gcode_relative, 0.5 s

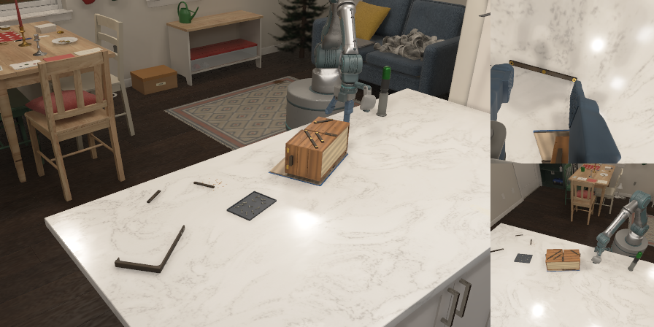R 222 -467 823, -2 1 -100, 88 -47 -2, 85. Base. Camera 555 -2456 1674, -33 82 -47, 93 36 -1

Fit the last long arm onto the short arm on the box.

G91 G1 X4.7 Y-2.4 Z-16.3 A0.3 B0.6 C0.7 S85.2
